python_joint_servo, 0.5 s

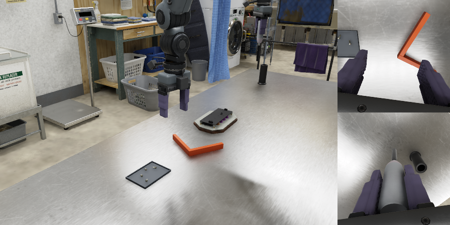R joints 94 35 -114 103 -68 -2 -89, 461 -186 306, 0 0 -100, 91 -41 0, 32. L joints 43 93 -102 99 -32 -5 -84, 188 582 154, -1 0 -100, 7 -100 0, 75. Torso joints 612. Base. Camera -501 1130 513, 73 -56 -39, -61 -80 0
right.servo_j([1.633, 0.609, -1.990, 1.791, -1.186, -0.034, -1.552])
right.gripper.move(0.032)
left.servo_j([0.754, 1.632, -1.775, 1.729, -0.554, -0.092, -1.461])
left.gripper.move(0.075)
torso.move(0.612)
base.move(0.000, 0.000, 0.000)

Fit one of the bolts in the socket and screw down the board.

right.servo_j([1.643, 0.608, -1.986, 1.799, -1.191, -0.026, -1.543])
right.gripper.move(0.000)
left.servo_j([0.803, 1.669, -1.811, 1.700, -0.563, -0.043, -1.418])
torso.move(0.607)
